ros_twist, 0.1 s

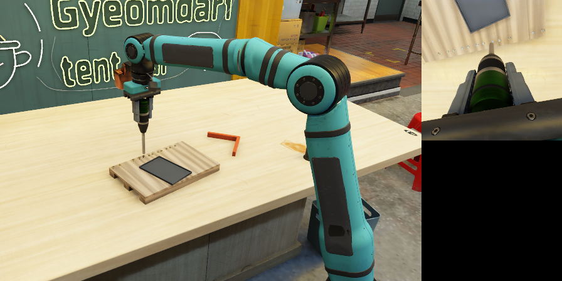R 776 238 183, 1 0 -100, -11 99 0, 38. Base. Camera -257 784 725, 68 -56 -47, -60 -80 7

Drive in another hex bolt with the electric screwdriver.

twist: {linear: {x: 0.000, y: 0.000, z: 0.000}, angular: {x: 0.00, y: 0.00, z: 0.00}}
gripper: {position: 0.022}
cmd_vel: {linear: {x: 0.000, y: 0.000}, angular: {z: 0.00}}
